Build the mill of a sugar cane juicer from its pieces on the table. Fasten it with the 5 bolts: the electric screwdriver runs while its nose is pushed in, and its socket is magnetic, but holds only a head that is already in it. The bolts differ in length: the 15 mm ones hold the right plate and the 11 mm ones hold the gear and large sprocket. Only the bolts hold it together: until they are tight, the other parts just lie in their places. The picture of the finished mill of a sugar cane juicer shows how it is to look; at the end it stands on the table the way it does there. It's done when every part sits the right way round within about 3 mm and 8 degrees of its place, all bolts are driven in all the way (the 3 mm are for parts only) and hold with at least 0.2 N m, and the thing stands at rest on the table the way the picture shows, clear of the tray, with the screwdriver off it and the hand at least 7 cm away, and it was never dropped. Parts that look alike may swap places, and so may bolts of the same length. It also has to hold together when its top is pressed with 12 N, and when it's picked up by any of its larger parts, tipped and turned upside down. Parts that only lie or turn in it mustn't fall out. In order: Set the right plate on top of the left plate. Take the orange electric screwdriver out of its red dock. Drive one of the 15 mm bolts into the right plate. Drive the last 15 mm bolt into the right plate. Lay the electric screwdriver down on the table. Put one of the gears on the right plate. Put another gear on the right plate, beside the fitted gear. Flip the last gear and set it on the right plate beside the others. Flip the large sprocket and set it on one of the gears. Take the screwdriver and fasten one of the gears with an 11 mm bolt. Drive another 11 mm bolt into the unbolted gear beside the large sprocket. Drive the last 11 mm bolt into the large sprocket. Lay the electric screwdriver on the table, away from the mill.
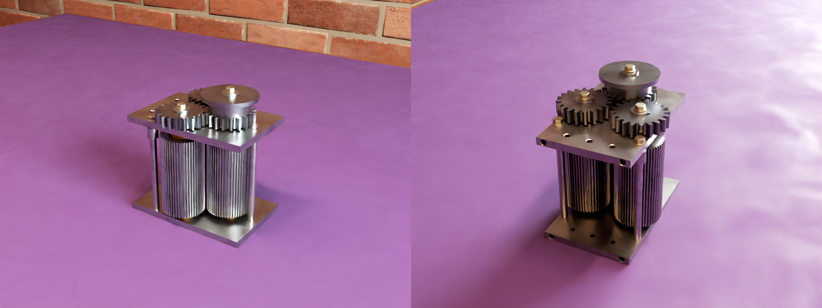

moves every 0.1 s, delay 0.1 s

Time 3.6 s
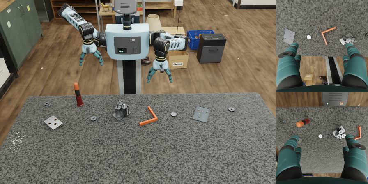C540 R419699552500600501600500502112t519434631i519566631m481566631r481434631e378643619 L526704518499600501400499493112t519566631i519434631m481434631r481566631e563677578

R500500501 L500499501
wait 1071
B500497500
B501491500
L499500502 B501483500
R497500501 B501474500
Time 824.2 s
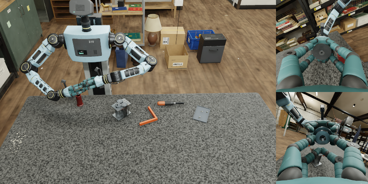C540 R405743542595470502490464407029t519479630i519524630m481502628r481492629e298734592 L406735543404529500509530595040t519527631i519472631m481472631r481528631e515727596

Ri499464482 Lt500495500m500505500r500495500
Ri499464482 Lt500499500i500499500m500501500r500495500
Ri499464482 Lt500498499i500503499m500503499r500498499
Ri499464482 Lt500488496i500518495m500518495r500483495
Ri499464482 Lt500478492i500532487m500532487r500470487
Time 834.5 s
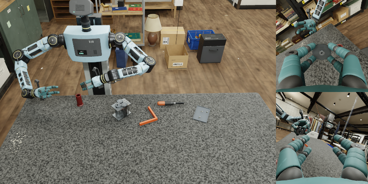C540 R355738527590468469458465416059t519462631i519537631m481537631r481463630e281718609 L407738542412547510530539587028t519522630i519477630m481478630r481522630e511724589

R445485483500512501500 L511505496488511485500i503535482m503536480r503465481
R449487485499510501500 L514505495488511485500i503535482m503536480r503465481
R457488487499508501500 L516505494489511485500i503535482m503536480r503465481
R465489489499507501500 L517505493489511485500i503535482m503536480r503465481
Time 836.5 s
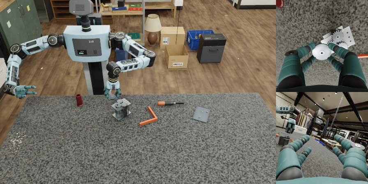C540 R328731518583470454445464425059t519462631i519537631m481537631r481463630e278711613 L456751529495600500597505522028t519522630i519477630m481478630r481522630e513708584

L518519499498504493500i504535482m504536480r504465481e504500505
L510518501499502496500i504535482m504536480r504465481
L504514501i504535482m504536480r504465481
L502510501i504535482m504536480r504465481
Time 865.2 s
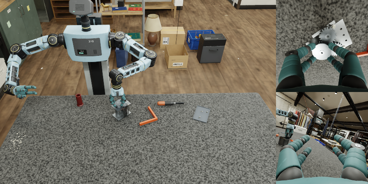C540 R328731518583470454445464425059t519462631i519537631m481537631r481463630e278711613 L461763528501600498598500519028t519522631i519477630m481478630r481521630e514710586

L500501501i508535482m507535481r507465481
L500501502500501500500i508535482m507535481r507465481
L500501502500503500500i508535482m507535481r507465481
L500501502500505500500i508535482m507535481r507465481
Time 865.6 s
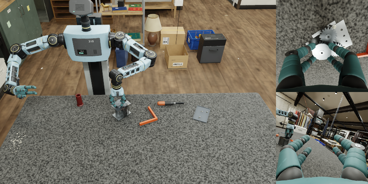C540 R328731518583470454445464425059t519462631i519537631m481537631r481463630e278711613 L461764528501600498598499521028t519522631i519477630m481478630r481522630e514711586

L500501501i508535482m507535481r507465481
Li508535482m507535481r507465481
L501500500500499500500i508535482m507535481r507465481
L501500500500498500500i508535482m507535481r507465481
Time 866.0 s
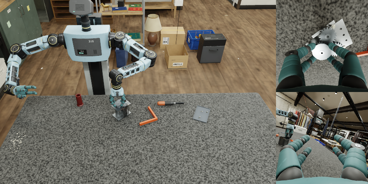C540 R328731518583470454445464425059t519462631i519537631m481537631r481463630e278711613 L461764528501600498599499517028t519522631i519478630m481478630r481522630e514711586

Li508535482m507535481r507465481
Li508535482m507535481r507465481
Li508535482m507535481r507465481
Li508535482m507535481r507465481
Li508535482m507535481r507465481
Li508535482m507535481r507465481
Li508535482m508535481r508465481
Li508535482m508535481r508465481
Li508535482m508535481r508465481
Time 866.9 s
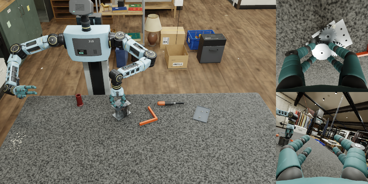C540 R328731518583470454445464425059t519462631i519537631m481537631r481463630e278711613 L461764528501600498598499519028t519522630i519477630m481478630r481521630e514711586

Li508535482m508535481r508465481
Li508535482m508535481r508465481
Li508535482m508535481r508465481
Li508535482m508535481r508465481
Li508535482m508535481r508465481
Li508535482m508535481r508465481
Li508535482m508535481r508465481
Li508535482m508535481r508465481
Li508535482m508535481r508465481
Li508535482m508535481r508465481
Li508535482m508535481r508465481
Li508535482m508535481r508465481
Li508535482m508535481r508465481
Li508535482m508535481r508465481
Li508535482m508535481r508465481
Li508535482m508535481r508465481
Li508535482m508535481r508465481
Li508535482m508535481r508465481
Li508535482m508535481r508465481
Li508535482m508535481r508465481
Li508535482m508535481r508465481
Li508535482m508535481r508465481
Li508535482m508535481r508465481
Li508535482m508535481r508465481
Li508535482m508535481r508465481
Li508535482m508535481r508465481
Li508535482m508535481r508465481
Li508535482m508535481r508465481
Li508535482m508535481r508465481
Li508535482m508535481r508465481
Li508535482m508535481r508465481
Li508535482m508535481r508465481
Li508535482m508535481r508465481
Li508535482m508535481r508465481
Li508535482m508535481r508465481
Li508535482m508535481r508465481
Li508535482m508535481r508465481
Li508535482m508535481r508465481
Li508535482m508535481r508465481
Li508535482m508535481r508465481
Li508535482m508535481r508465481
Li508535482m508535481r508465481
Li508535482m508535481r508465481
Li508535482m508535481r508465481
Li508535482m508535481r508465481
Li508535482m508535481r508465481
Li508535482m508535481r508465481
Li508535481m508535481r508465480
Lt498477490i508535481m508535481r508465480
Li508535481m508535481r508465480
Li508535482m508535481r508465481
L500500501i508535482m508535481r508465481
Li508535482m508535481r508465481
Li508535482m508535481r508465481
Li508535482m508535481r508465481
Li508535482m508535481r508465481
Li508535482m508535481r508465481
Li508535482m508535481r508465481
Li508535482m508535481r508465481
Li508535482m508535481r508465481
Li508535482m508535481r508465481
Li508535482m508535481r508465481
Li508535482m508535481r508465481
Li508535482m508535481r508465481
Li508535482m508535481r508465481
Li508535482m508535481r508465481
Li508535482m508535481r508465481
Li508535482m508535481r508465481
Li508535482m508535481r508465481
Li508535482m508535481r508465481
Li508535482m508535481r508465481
Li508535482m508535481r508465481
Li508535482m508535481r508465481
Li508535482m508535481r508465481
Li508535482m508535481r508465481
Li508535482m508535481r508465481
Li508535482m508535481r508465481
Li508535482m508535481r508465481
Li508535482m508535481r508465481
Li508535482m508535481r508465481
Li508535482m508535481r508465481
Li508535482m508535481r508465481
Li508535482m508535481r508465481
Li508535482m508535481r508465481
Li508535482m508535481r508465481
Li508535482m508535481r508465481
Li508535482m508535481r508465481
Li508535482m508535481r508465481
Li508535482m508535481r508465481
Li508535482m508535481r508465481
Li508535482m508535481r508465481
Li508535482m508535481r508465481
Li508535482m508535481r508465481
Li508535482m508535481r508465481
Li508535482m508535481r508465481
Li508535482m508535481r508465481
Li508535482m508535481r508465481
Li508535482m508535481r508465481
Li508535482m508535481r508465481
Li508535482m508535481r508465481
Li508535482m508535481r508465481
Li508535482m508535481r508465481
Lt498477491i508535482m508535481r508465481
Li508535482m508535481r508465481
Li508535482m508535481r508465481
Li508535481m508535481r508465480
Li508535481m508535481r508465480
Li508535481m508535481r508465480
Li508535482m508535481r508465481
Li508535482m508535481r508465481
Li508535481m508535481r508465480
Li508535481m508535481r508465480
Li508535481m508535481r508465480
Li508535482m508535481r508465481
Li508535482m508535481r508465481
Li508535481m508535481r508465480
Li508535481m508535481r508465480
Li508535481m508535481r508465480
Li508535481m508535481r508465480
Li508535481m508535481r508465480
Li508535481m508535481r508465480
Li508535481m508535481r508465480
Li508535481m508535481r508465480
Li508535481m508535481r508465480
Li508535481m508535481r508465480
Li508535481m508535481r508465480
Li508535481m508535481r508465480
Li508535481m508535481r508465480
Li508535481m508535481r508465480
Li508535481m508535481r508465480
Li508535481m508535481r508465480
Li508535481m508535481r508465480
Li508535481m508535481r508465480
Li508535481m508535481r508465480
Li508535481m508535481r508465480
Li508535481m508535481r508465480
Li508535481m508535481r508465480
Li508535481m508535481r508465480
Li508535481m508535481r508465480
Li508535481m508535481r508465480
Li508535481m508535481r508465480
Li508535481m508535481r508465480
Li508535481m508535481r508465480
Li508535481m508535481r508465480
Li508535481m508535481r508465480
Li508535481m508535481r508465480
Li508535481m508535481r508465480
Li508535481m508535481r508465480
Li508535481m508535481r508465480
Lt499485495i503525490m503525490r503475489
Lt500496499i502506498m502506498r502494498
Lt500502500i500498500m500498500r500501500
Lt500503500i500497500m500497500r500503500
Lt499506500i500494500m500494500r500506500
Lt499507500i500493500m500493500r500507500
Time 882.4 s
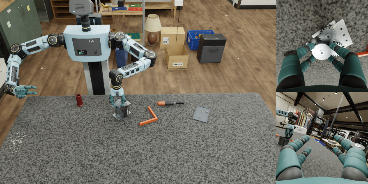C540 R328731518583470454445464425059t519462631i519537631m481537631r481463630e278711613 L461764528501600498598499519034t520525631i519475630m481475630r481524630e514711586

L501500501t499506500i500493500r500507500
Li500497501m500497501r500504501
Lt500501501i500500501r500501501
hold
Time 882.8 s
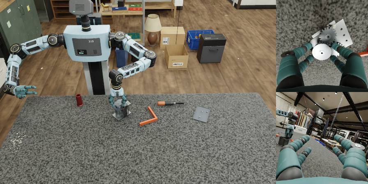C540 R328731518583470454445464425059t519462631i519537631m481537631r481463630e278711613 L461764528501600498598499519048t519531631i519468630m481469630r481531631e514711586

L500499501
L500495501
L500490501i500499500r500501500
L500480501
L503474502500498501500m500499500
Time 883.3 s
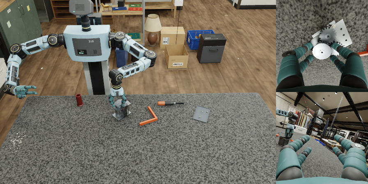C540 R328731518583470454445464425059t519462631i519537631m481537631r481463630e278711613 L461762528501600498598499519047t519532632i519469631m481469631r481531631e514710586

L511471501499494503500
L521476502500489505500t500501500r500501500
L533488504500484507500
L540499506501481508500i500499500
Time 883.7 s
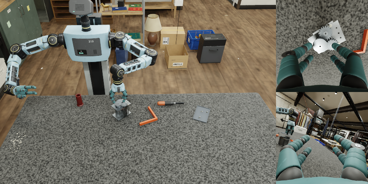C540 R328731518583470454445464425059t519462631i519537631m481537631r481463630e278711613 L464753529498600497596503527048t519532632i519468631m481468631r481532631e518707590

L545508506501479508500
L546513506501477507500m500499500r500501500
L546515507501477506500
L547515508502476505500t500501500i500499500
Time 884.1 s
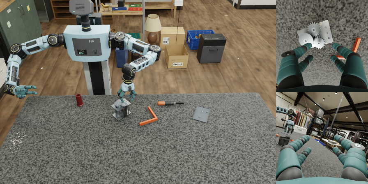C540 R328731518583470454445464425059t519462631i519537631m481537631r481463630e278711613 L477755530490599497588510547049t519532632i519468631m481468631r481532631e523706598

L548515508502477504500m500499500
L549516509503476503500i500499500r500501500
L550516512503476502500
L551516514503476501500i500499500m500499500r500501500
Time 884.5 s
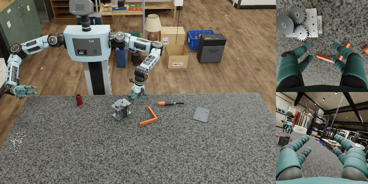C540 R328731518583470454445464425059t519462631i519537631m481537631r481463630e278711613 L493760533485599496571514569050t519533632i519467631m481467631r481533631e527704609

L551515516503477500500
L550515519504477499500
L549514522504477498500
L549512524504476496500
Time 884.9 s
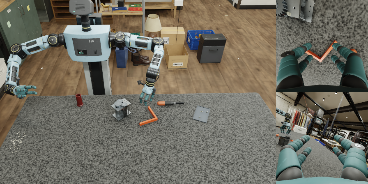C540 R328731518583470454445464425059t519462631i519537631m481537631r481463630e278711613 L511766538485599496549511587051t519533632i519466631m481467631r481533631e530701617

L549511526504476495500
L548509527504477495500
L548509529504477494500
L547509529504478493500
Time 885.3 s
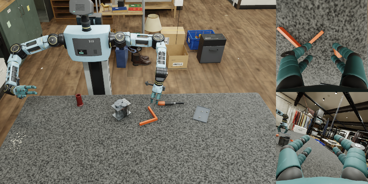C540 R328731518583470454445464425059t519462631i519537631m481537631r481463630e278711613 L528770547491600497523505597051t519533632i519466631m481466631r481533631e531697624

L544511529504479493500e500495514
L537514525503482494500
L523522517502488495500
L512525509
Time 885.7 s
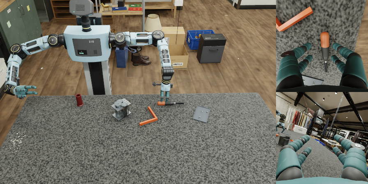C540 R328731518583470454445464425059t519462631i519537631m481537631r481463630e278711613 L543774556498600500499500600051t519533632i519466631m481466631r481533631e531694629

L503524503
L501517501
L500508500
hold
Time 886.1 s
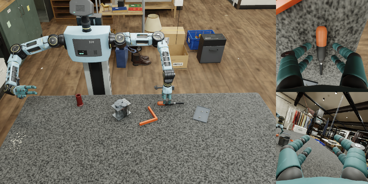C540 R328731518583470454445464425059t519462631i519537631m481537631r481463630e278711613 L546782558501600501493499600051t519533632i519466631m481466631r481533631e531696628

hold
L499500501
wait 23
L500500501
L499502501
